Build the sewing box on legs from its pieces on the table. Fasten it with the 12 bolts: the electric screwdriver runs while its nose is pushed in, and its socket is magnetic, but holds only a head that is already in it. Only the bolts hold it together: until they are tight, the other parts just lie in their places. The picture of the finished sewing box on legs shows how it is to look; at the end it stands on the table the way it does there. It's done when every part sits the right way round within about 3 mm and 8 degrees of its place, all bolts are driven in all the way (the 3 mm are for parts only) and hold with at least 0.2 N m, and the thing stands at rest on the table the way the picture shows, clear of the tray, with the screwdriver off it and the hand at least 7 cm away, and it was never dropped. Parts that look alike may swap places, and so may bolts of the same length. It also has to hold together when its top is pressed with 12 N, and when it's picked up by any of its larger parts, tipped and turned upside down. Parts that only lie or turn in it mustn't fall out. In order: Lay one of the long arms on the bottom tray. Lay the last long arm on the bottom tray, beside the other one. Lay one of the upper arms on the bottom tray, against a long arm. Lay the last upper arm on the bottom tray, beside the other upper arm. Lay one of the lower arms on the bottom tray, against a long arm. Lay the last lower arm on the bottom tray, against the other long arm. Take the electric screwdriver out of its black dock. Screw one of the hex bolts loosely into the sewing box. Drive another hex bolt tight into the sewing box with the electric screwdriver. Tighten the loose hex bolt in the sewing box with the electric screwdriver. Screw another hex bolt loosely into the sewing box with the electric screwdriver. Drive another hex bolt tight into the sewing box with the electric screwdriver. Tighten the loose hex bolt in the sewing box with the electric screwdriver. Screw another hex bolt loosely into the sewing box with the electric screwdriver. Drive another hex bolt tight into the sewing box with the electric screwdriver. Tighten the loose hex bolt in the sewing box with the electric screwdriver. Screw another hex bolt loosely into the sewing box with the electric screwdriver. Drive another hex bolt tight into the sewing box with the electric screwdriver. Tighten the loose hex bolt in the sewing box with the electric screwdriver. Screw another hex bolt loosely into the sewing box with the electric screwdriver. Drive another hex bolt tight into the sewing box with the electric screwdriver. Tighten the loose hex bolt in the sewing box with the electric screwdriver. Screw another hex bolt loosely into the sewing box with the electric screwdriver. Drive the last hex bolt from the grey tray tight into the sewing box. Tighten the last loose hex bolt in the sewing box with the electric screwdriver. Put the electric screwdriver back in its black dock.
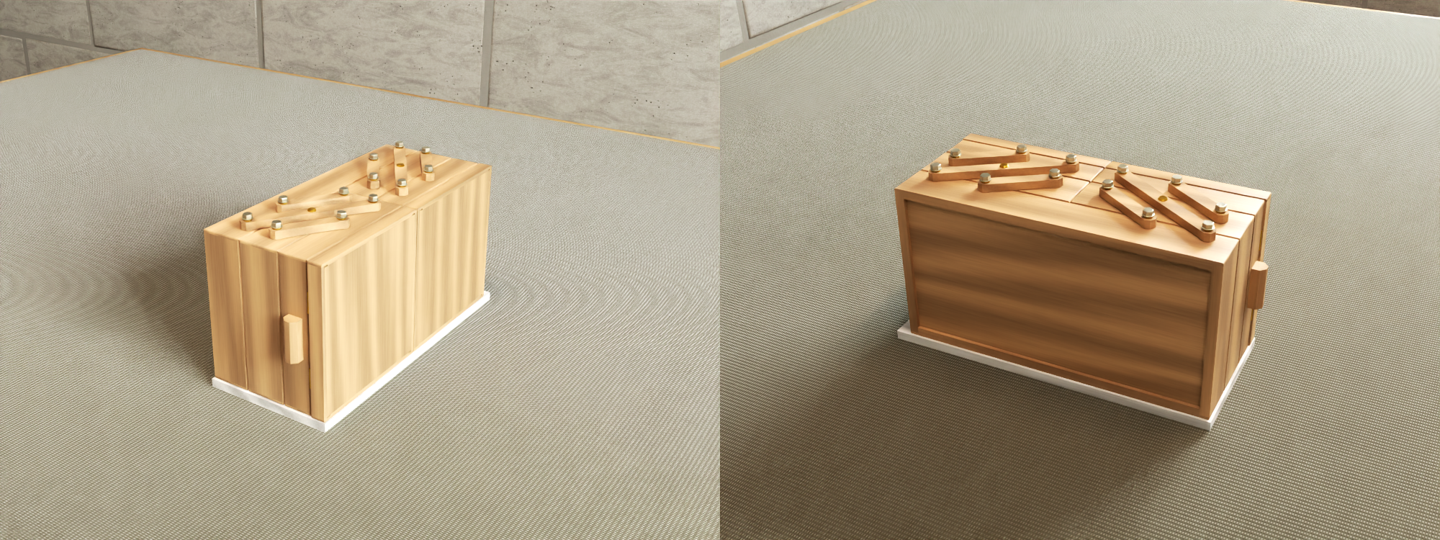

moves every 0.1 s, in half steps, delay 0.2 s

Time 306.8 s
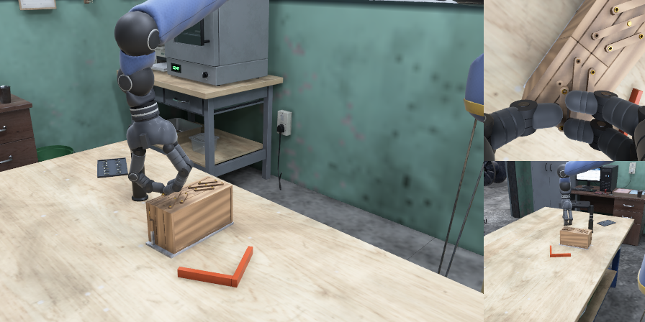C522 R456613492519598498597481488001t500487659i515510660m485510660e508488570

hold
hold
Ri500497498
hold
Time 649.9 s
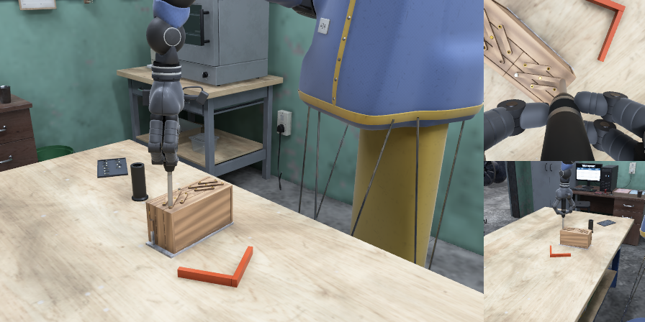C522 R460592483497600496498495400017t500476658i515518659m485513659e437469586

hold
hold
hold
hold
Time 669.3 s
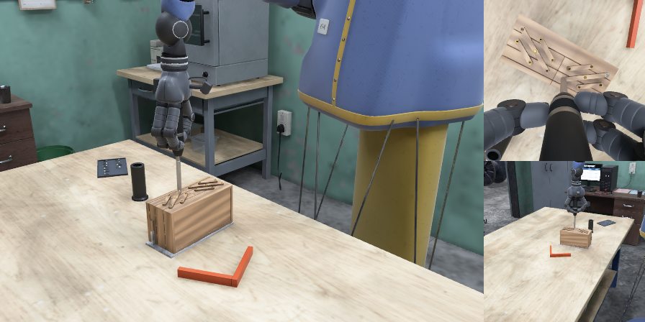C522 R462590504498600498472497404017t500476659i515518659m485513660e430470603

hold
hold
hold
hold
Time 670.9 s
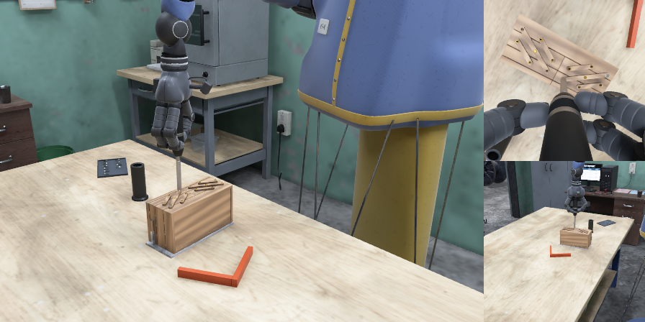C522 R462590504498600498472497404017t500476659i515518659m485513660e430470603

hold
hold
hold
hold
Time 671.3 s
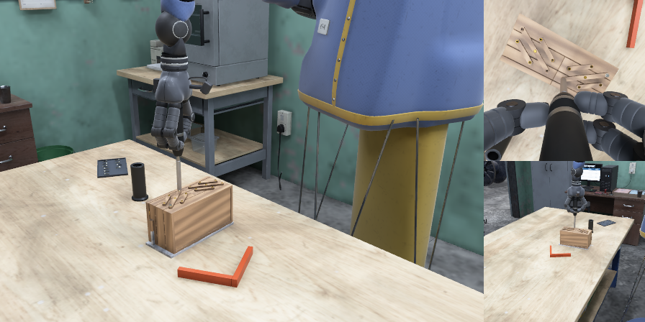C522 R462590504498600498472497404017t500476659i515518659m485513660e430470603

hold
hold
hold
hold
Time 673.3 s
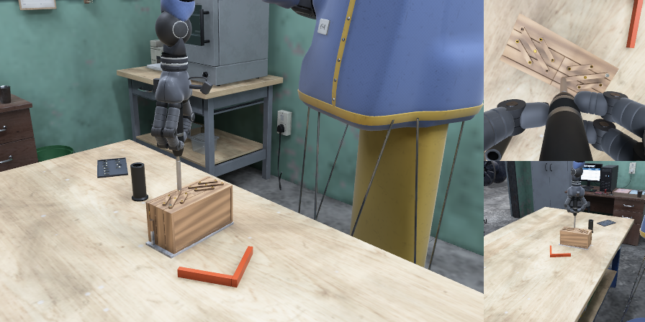C522 R462590504498600498472497404017t500476659i515518659m485513660e430470603

hold
hold
hold
hold
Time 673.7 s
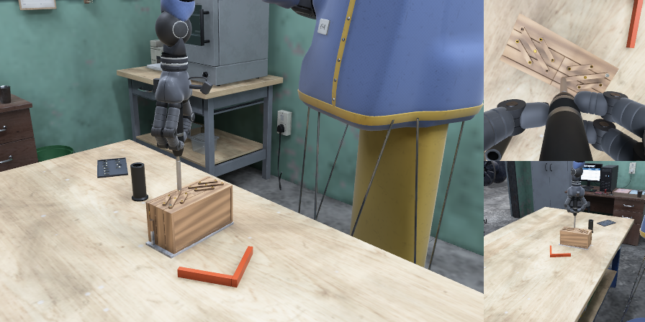C522 R462590504498600498472497404017t500476659i515518659m485513660e430470603

hold
hold
hold
hold
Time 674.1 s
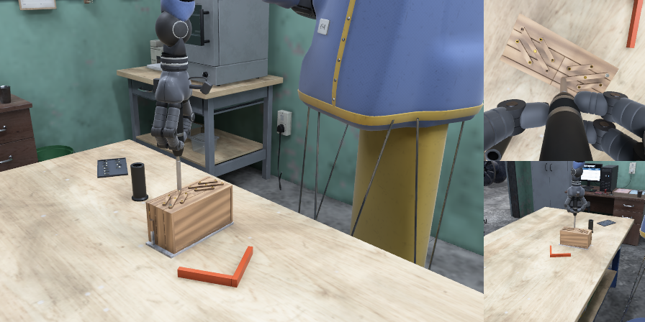C522 R462590504498600498472497404017t500476659i515518659m485513660e430470603

Re500498498
R504500498
R504502498
hold
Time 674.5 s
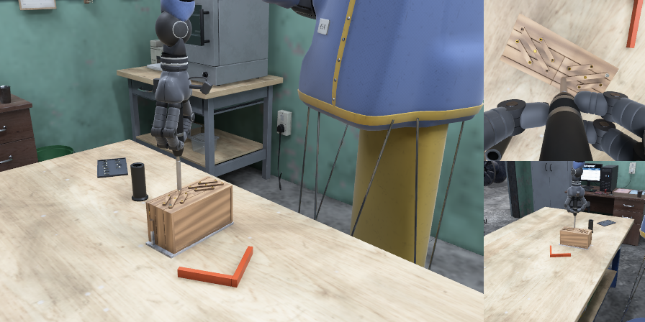C522 R462590504498600498472497404017t500476659i515518659m485513660e431469602

R502504500
R502506500
R502506500
R502506500
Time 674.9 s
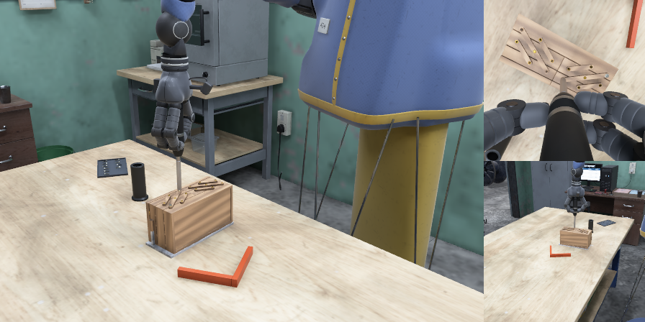C522 R462590504498600498472497404017t500476658i515518659m485513659e430469602

Ri500488496
hold
hold
hold
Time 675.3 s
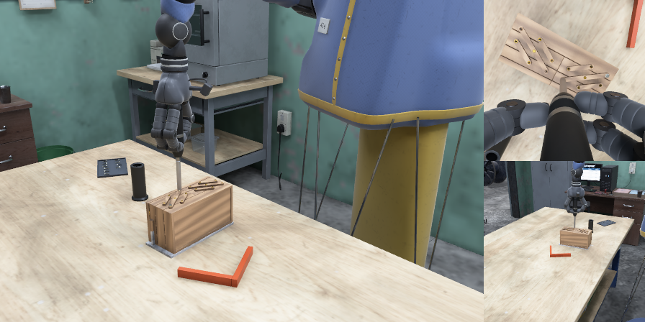C522 R462591504498600498472497404017t500476658i515518659m485513659e430470602

R504504500
hold
hold
hold
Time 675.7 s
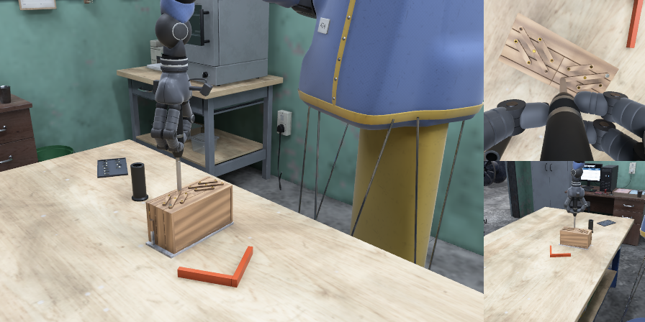C522 R462591504498600498472497404017t500476658i515518659m485513659e430470602

R504506500
hold
hold
R502504500
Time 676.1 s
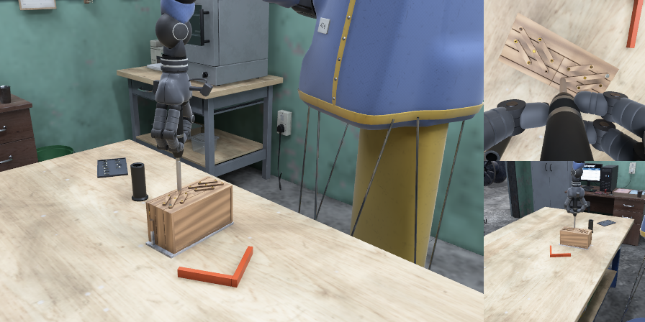C522 R462591504498600498472497404017t500476658i515518659m485513659e430470602

hold
hold
hold
hold
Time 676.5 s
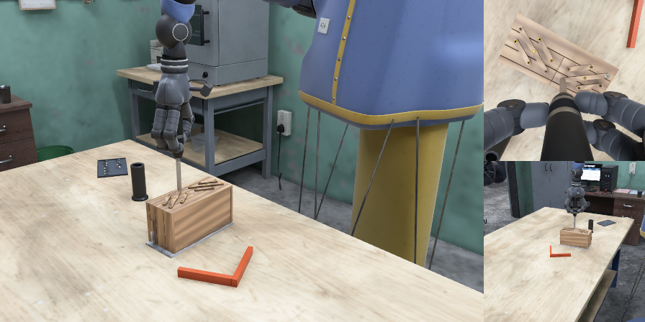C522 R462591503498600498472497404017t500476658i515518659m485513659e430470602

R504506500
hold
hold
hold
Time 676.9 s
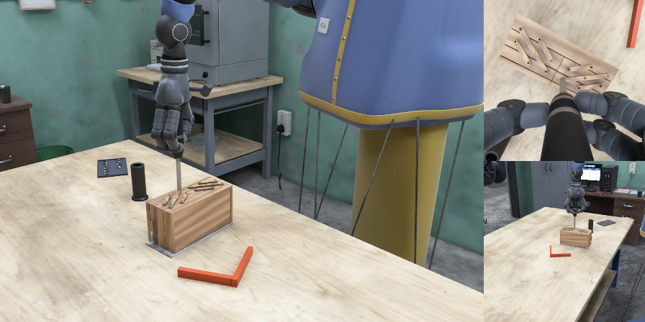C522 R462592503498600498472497404017t500476658i515518659m485513659e430470602

hold
hold
hold
Ri500489496
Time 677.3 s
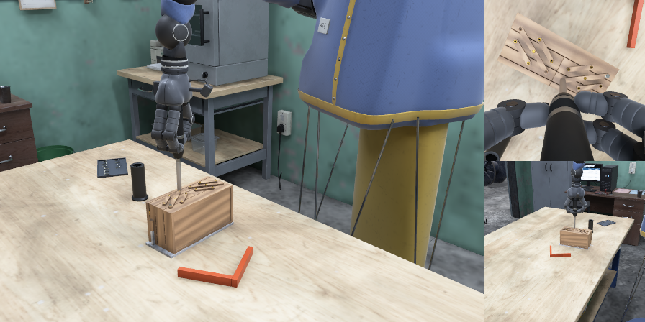C522 R462592503498600498473497404017t500476658i515518659m485513659e430470602

hold
R504506500
hold
hold
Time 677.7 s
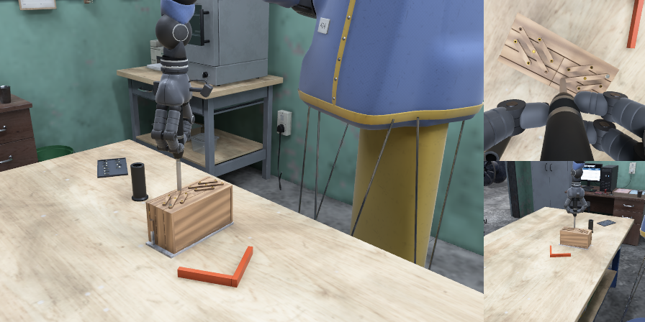C522 R462592503498600498472497404017t500476658i515518659m485513659e430470602

hold
hold
hold
hold
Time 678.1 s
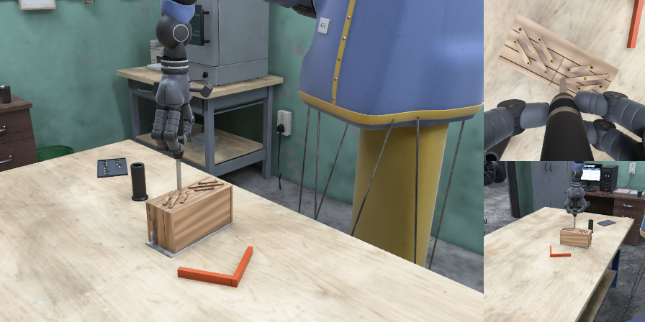C522 R462592503498600498472497404017t500476658i515518659m485513659e430470602

hold
hold
hold
hold
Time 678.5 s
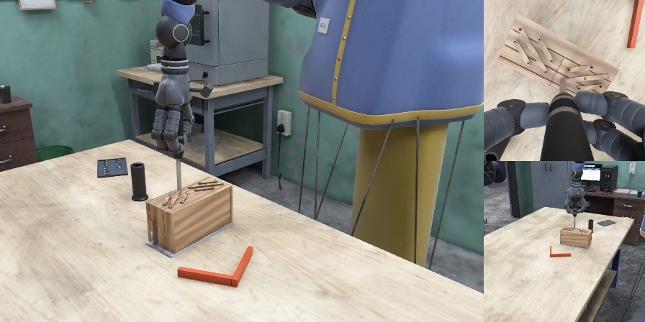C522 R462592503498600498472497404017t500476658i515518659m485513659e430470602

hold
hold
hold
hold
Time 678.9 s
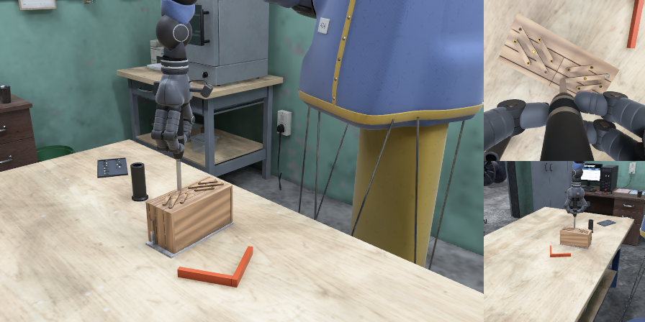C522 R462592503498600498472497404017t500476658i515518659m485513659e430470602

R502506500
hold
hold
hold
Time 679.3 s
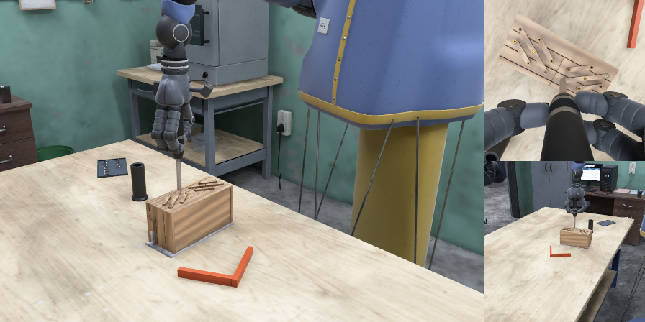C522 R462592503498600498472497404017t500476658i515518659m485513659e430470602

hold
hold
hold
hold
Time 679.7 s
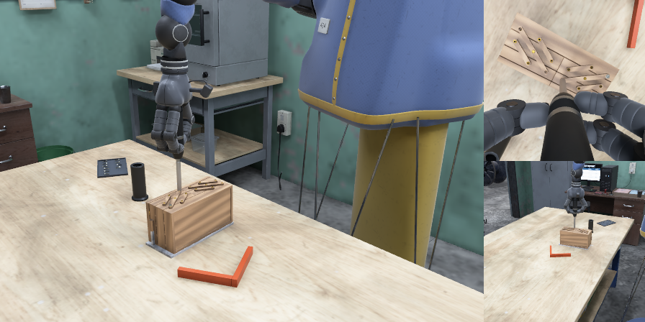C522 R462592503498600498472497404017t500476658i515518659m485513659e430470602

hold
hold
hold
hold
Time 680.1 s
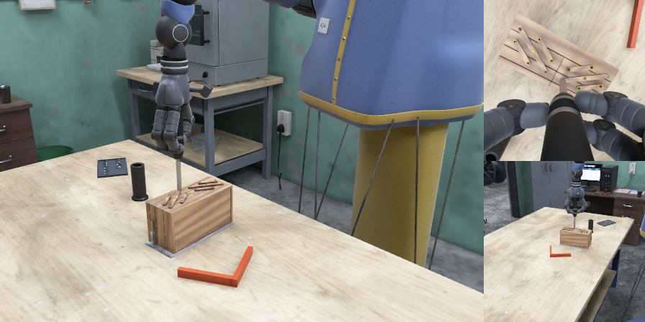C522 R462592503498600498472497404017t500476658i515518659m485513659e430470602

hold
hold
hold
hold
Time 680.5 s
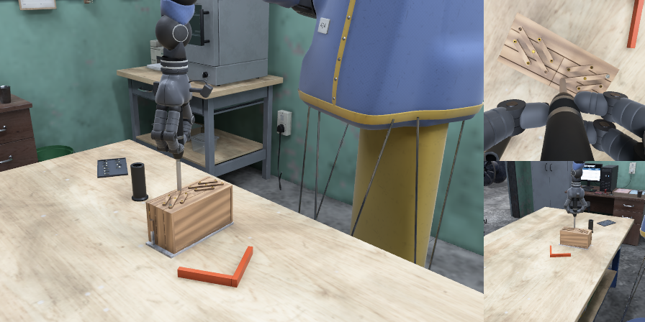C522 R462592503498600498472497404017t500476658i515518659m485513659e430470602

hold
hold
hold
hold
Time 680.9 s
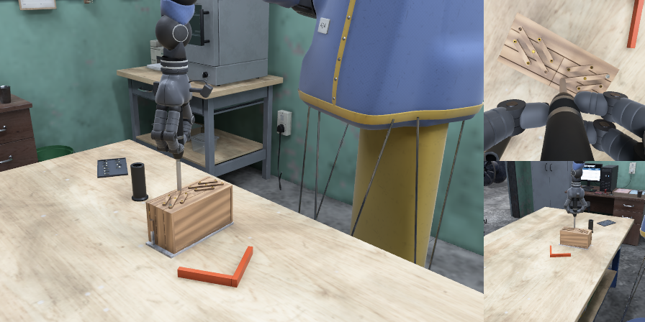C522 R462592503498600498472497404017t500476658i515518659m485513659e430470602

hold
hold
hold
hold
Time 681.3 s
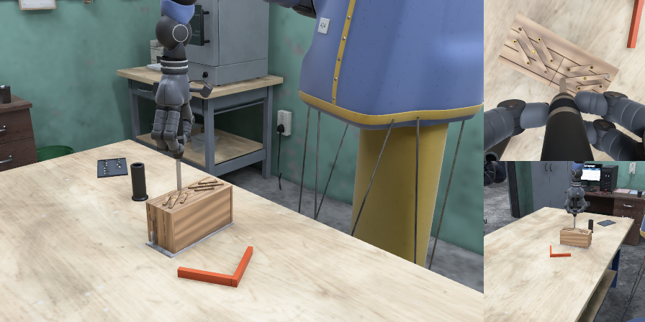C522 R462592503498600498472497404017t500476658i515518659m485513659e430470602

hold
hold
hold
hold
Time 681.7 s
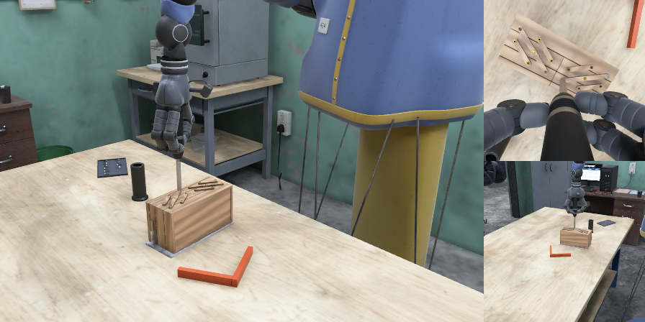C522 R462592503498600498472497404017t500476658i515518659m485513659e430470602

hold
hold
hold
hold
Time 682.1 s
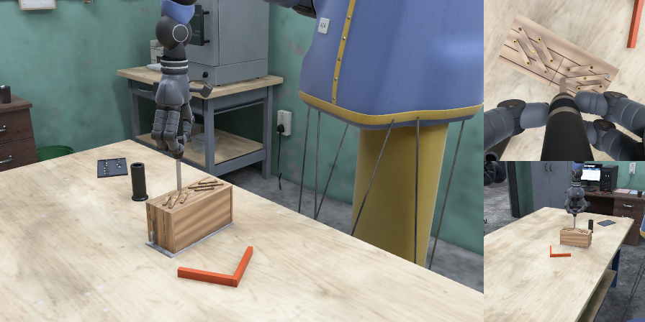C522 R462592503498600498472497404017t500476658i515518659m485513659e430470602

hold
hold
hold
hold
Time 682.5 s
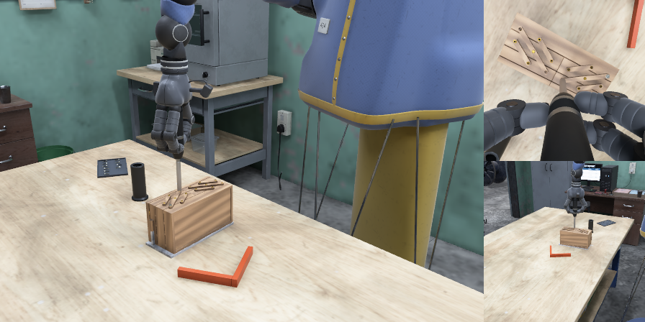C522 R462592503498600498472497404017t500476658i515518659m485513659e430470602

hold
hold
hold
hold
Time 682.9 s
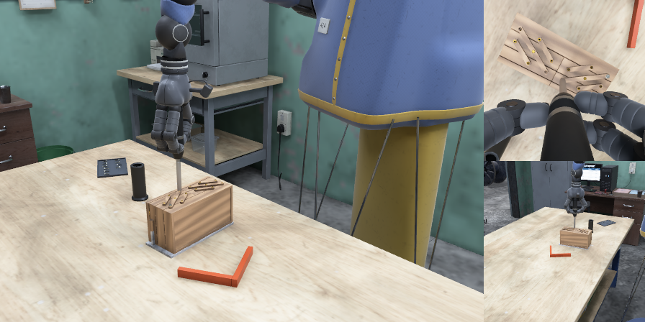C522 R462592503498600498472497404017t500476658i515518659m485513659e430470602

hold
hold
hold
hold
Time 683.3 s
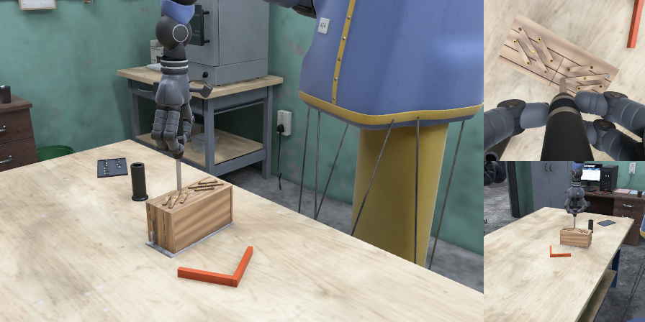C522 R462592503498600498472497404017t500476658i515518659m485513659e430470602

hold
hold
hold
hold
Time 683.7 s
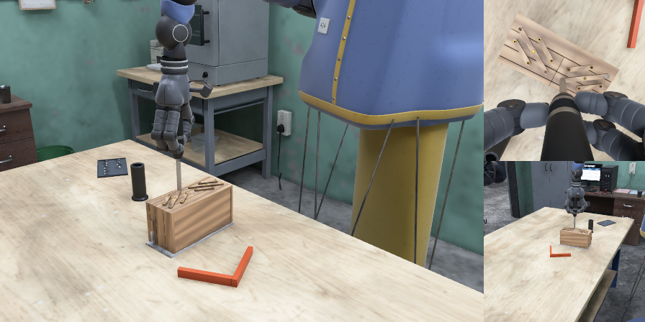C522 R462592503498600498472497404017t500476658i515518659m485513659e430470602

hold
hold
hold
hold
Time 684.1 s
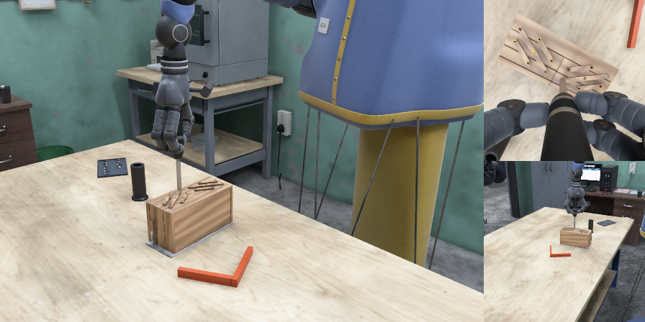C522 R462592503498600498472497404017t500476658i515518659m485513659e430470602

hold
hold
R504504500
R502500500
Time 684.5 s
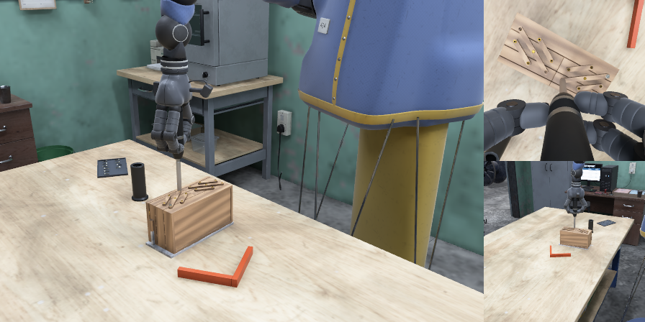C522 R462592503498600498472497404017t500476658i515518659m485513659e430470602

R500500502500500498500
R494502504498500492500
R486504506496500484500
R476504510492500476500
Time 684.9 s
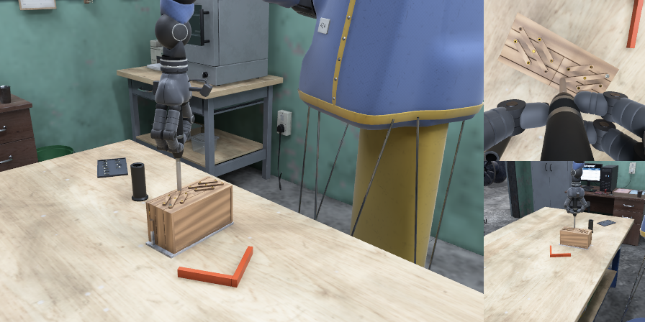C522 R461591504501600497472497404017t500476658i515518659m485513659e429471604

R470506512490500470500e471546572
R468510512490502468500
R472510510492502472500
R478510506492500476500
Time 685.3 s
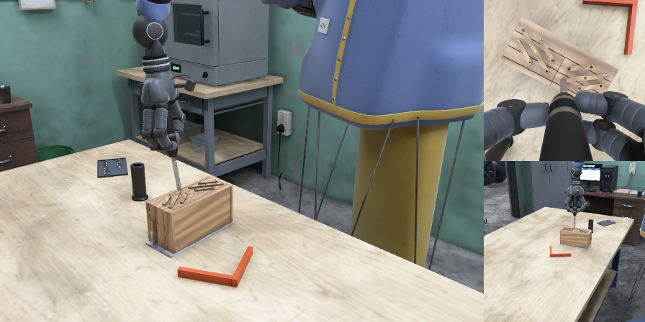C522 R456592505518598492472497404017t500476658i515518659m485513659e424479618

R484508504494500482500
R490502504496500488500
R494492498498500494500
R498484490500500500500
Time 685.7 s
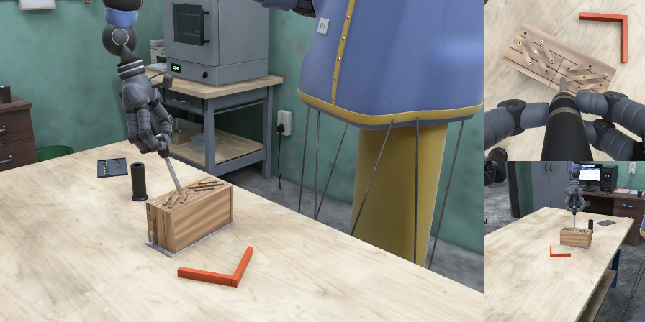C522 R451593507534593487471497404017t500476658i515518659m485513659e421486625

R498476484502500506500
R498472482504500510500
R498474484502500508500
Re506486488
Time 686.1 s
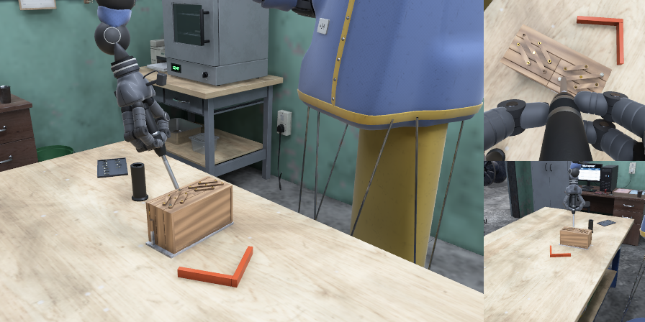C522 R450590505533594487471497404017t500476659i515518659m485513660e422483622

hold
R502496500
hold
hold
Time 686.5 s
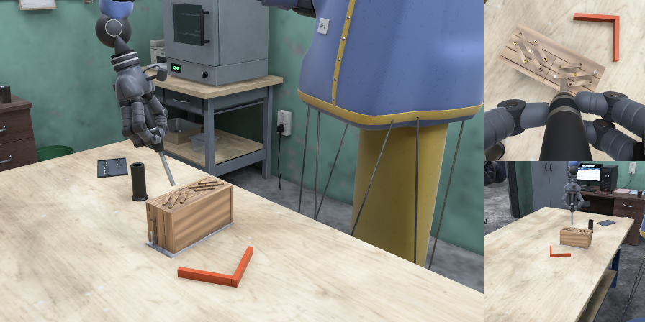C522 R450588503531594488471497404017t500476659i515518659m485513660e423481621

hold
hold
hold
hold
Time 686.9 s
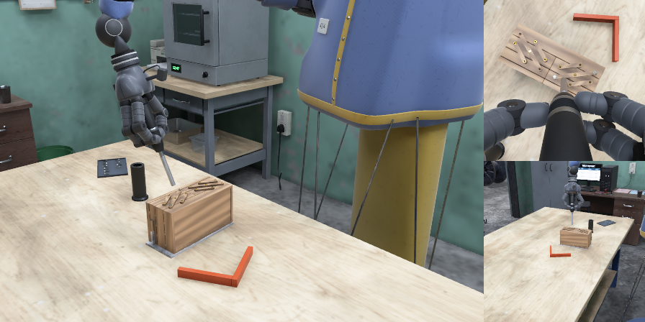C522 R450588503531594488471497404017t500476659i515518659m485513660e423481621

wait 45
Rm500492495
hold
hold
hold
hold
hold
hold
hold
hold
hold
hold
Ri500489496
hold
hold
hold
hold
hold
hold
hold
hold
hold
hold
hold
hold
hold
hold
Rt500514492
hold
hold
hold
hold
hold
hold
hold
hold
hold
hold
hold
hold
hold
hold
hold
hold
hold
hold
hold
hold
hold
hold
hold
hold
hold
hold
hold
hold
hold
hold
hold
R498494506502502502500
R490490526504506502500
R479482546506512502500e497486540
R469476566506516504500
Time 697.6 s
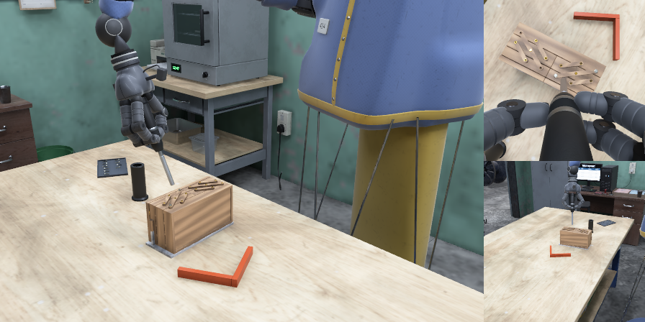C522 R448587505530595488469498405017t500476658i515518659m485513660e423481623

R465472578508518506500
R463474581510518504500e501482568
R461478579510518504500
R461482579508520504500e503486568
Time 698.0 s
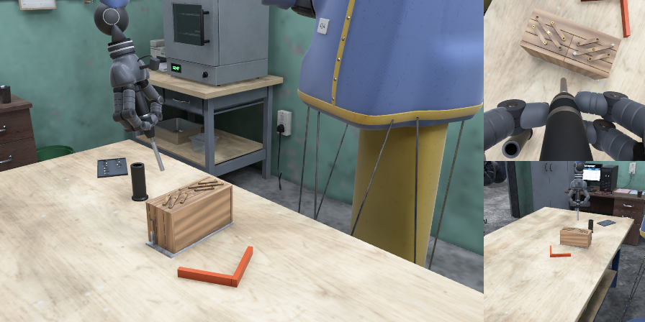C522 R439582524525596490455502411017t500476658i515518659m485513660e422476638

R461484581508520506500
R463488583508520506500e509476564
R461492583510520506500e517460558
R461492581508518506500e517468558
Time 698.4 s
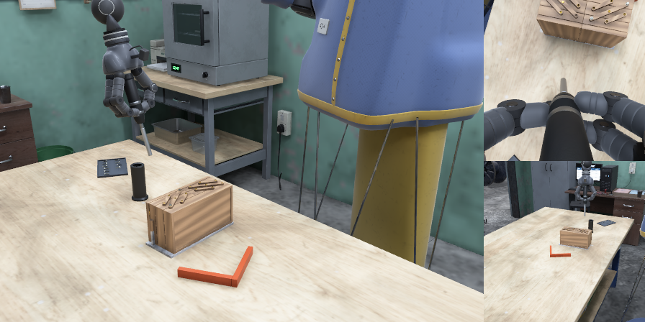C522 R430580542519598491442504419017t500476658i515518659m485513660e424472654

R461494581508518506500
R461494583508520506500e511498564
R461496581506520504500
R463498581506520506500e511502562
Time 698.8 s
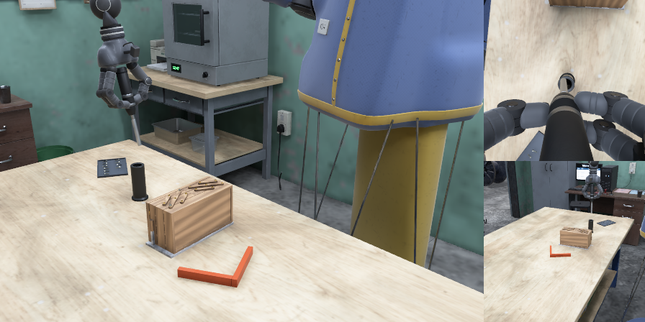C522 R420580560514599493430505428017t500476658i515518659m485513660e427468668

R463506579508520506500
R463514577508520506500
R463524575506522508500e511520554
R467532574506522508500
